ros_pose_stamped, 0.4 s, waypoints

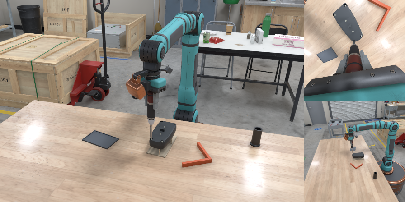R 625 -76 247, 1 0 -100, 45 89 0, 33. Camera 1648 191 787, -87 -23 -44, -26 97 1
pose: {position: {x: 0.6248, y: -0.0764, z: 0.2468}, orientation: {x: 0.230, y: 0.973, z: 0.001, w: 0.003}}
gripper: {position: 0.0330}

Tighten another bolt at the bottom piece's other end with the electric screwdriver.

pose: {position: {x: 0.6226, y: -0.0750, z: 0.2400}, orientation: {x: 0.230, y: 0.973, z: 0.001, w: 0.002}}
gripper: {position: 0.0002}
